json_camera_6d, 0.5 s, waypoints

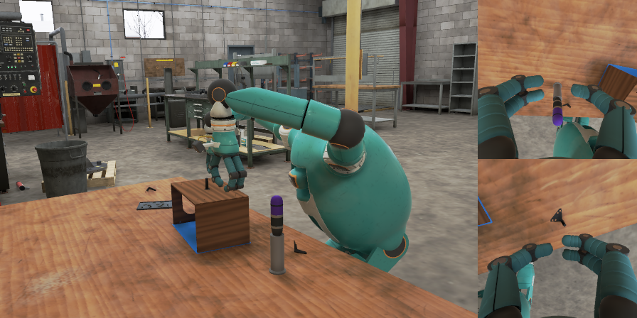R -111 65 1849, -1 98 18, -23 -18 96, 12, tips 0 -15 128, 12 14 130, -12 14 130. L -33 74 1074, 3 98 21, -52 -16 84, 37, tips 0 28 130, 12 -27 131, -12 -27 131. Base. Camera 1319, -3 -98 -20
{"right": {"position": [-0.111, 0.065, 1.849], "rotation": [-0.973, 0.037, -0.227, -0.230, -0.181, 0.956], "gripper": 0.012, "thumb": [0.000, -0.015, 0.128], "index": [0.012, 0.014, 0.130], "middle": [-0.012, 0.014, 0.130]}, "left": {"position": [-0.033, 0.074, 1.074], "rotation": [-0.852, 0.132, -0.506, -0.523, -0.162, 0.837], "gripper": 0.037, "thumb": [0.000, 0.028, 0.130], "index": [0.012, -0.027, 0.131], "middle": [-0.012, -0.027, 0.131]}, "base": [0.000, 0.000, 0.000]}

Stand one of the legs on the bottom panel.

{"right": {"position": [-0.115, 0.132, 1.881], "rotation": [-0.898, 0.118, -0.425, -0.439, -0.170, 0.882], "gripper": 0.015, "thumb": [0.000, -0.017, 0.129], "index": [0.012, 0.016, 0.130], "middle": [-0.012, 0.016, 0.131]}, "left": {"position": [-0.033, 0.074, 1.074], "rotation": [-0.852, 0.133, -0.506, -0.523, -0.162, 0.837], "gripper": 0.037, "thumb": [0.000, 0.028, 0.130], "index": [0.012, -0.027, 0.131], "middle": [-0.012, -0.027, 0.131]}, "base": [0.000, 0.000, 0.000]}
